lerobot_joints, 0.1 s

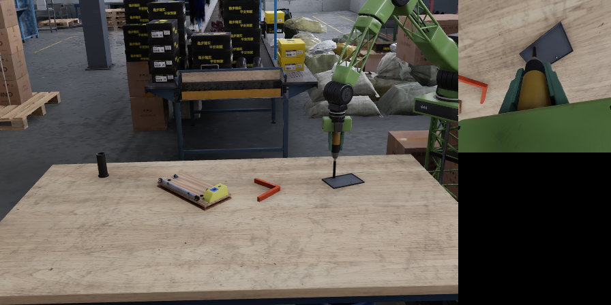R joints 0 48 101 2 30 -56, 880 1 135, 1 2 -100, -81 59 0, 34. Torso joints 698. Base. Camera 2242 1247 845, -52 -77 -37, -82 57 -3
{"j1.pos": 0.3, "j2.pos": 47.7, "j3.pos": 101.4, "j4.pos": 2.5, "j5.pos": 30.1, "j6.pos": -55.9, "grip.pos": 32, "t1.pos": 698.0, "forward.pos": 0.0, "left.pos": 0.0, "turn_left.pos": 0.0}

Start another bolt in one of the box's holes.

{"j1.pos": 0.1, "j2.pos": 47.7, "j3.pos": 101.5, "j4.pos": 2.3, "j5.pos": 29.9, "j6.pos": -47.6, "grip.pos": 23, "t1.pos": 698.0, "forward.pos": 0.0, "left.pos": 0.0, "turn_left.pos": 0.0}
